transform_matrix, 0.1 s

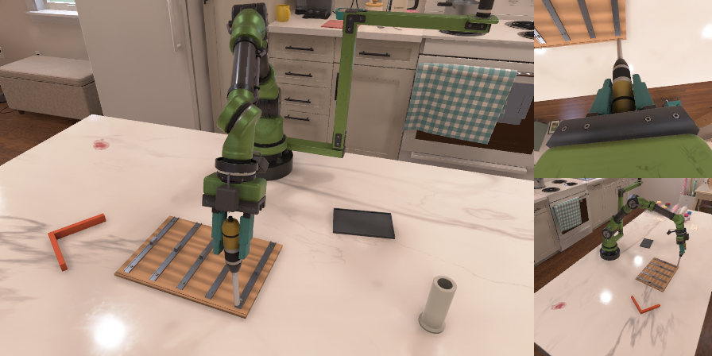R 544 130 175, 34 3 -94, -7 100 1, 35. Camera 988 351 632, -79 -28 -54, -33 95 -1
matrix: -0.937 -0.068 0.344 0.544 -0.061 0.998 0.029 0.130 -0.345 0.006 -0.939 0.175; gripper: 0.035

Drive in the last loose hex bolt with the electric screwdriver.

matrix: -0.940 -0.055 0.337 0.541 -0.051 0.999 0.020 0.130 -0.338 0.002 -0.941 0.173; gripper: 0.000
